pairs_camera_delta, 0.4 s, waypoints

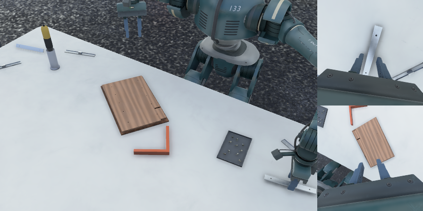R -100 -287 1252, 4 90 43, -99 9 -10, 38. L 448 255 1051, -1 73 68, 34 -64 69, 38. Base. Camera 1692, 1 -73 -68

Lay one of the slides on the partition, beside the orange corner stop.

R: position x=+0 y=+0 z=+0 | L: position x=-1 y=+15 z=+14 rotation rx=+0.0 ry=+0.4 rz=+0.3 | base forward=+0 left=+0 turn_left=+0.0
